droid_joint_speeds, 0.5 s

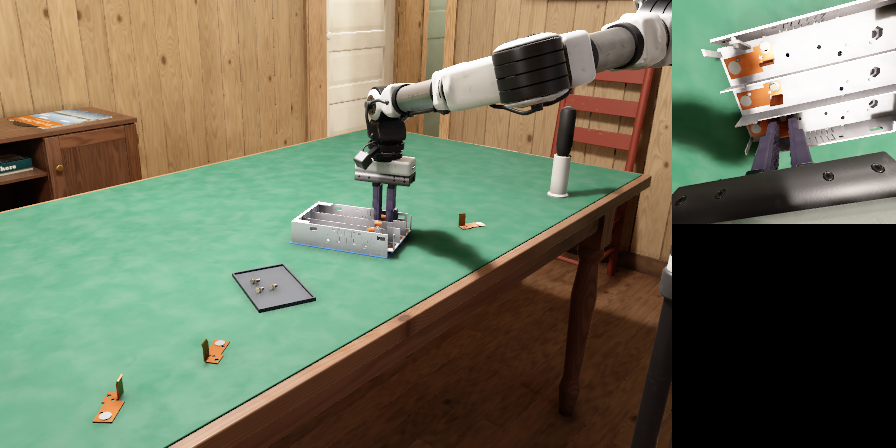R joints -84 85 107 106 100 75 -135, 644 242 804, 1 1 -100, 93 36 1, 13. Torso joints 682. Base. Camera -81 1170 1224, 63 -69 -35, -74 -68 0

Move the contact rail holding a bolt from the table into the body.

[0.00, 0.00, 0.00, 0.00, 0.00, 0.00, 0.00, 0.74, 0.000, 0.000, 0.000, 0.000]
